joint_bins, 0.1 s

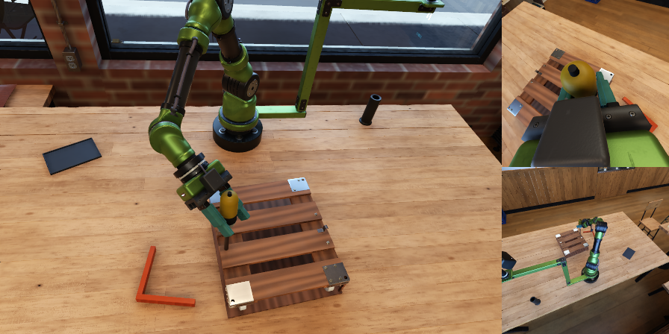R joints 43 22 18 105 45 62 -128, 485 -62 214, 58 59 -56, 71 -71 0, 40. Camera 837 -120 778, -66 14 -74, 12 99 8

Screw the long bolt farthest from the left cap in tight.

128 129 128 129 129 127 127 64
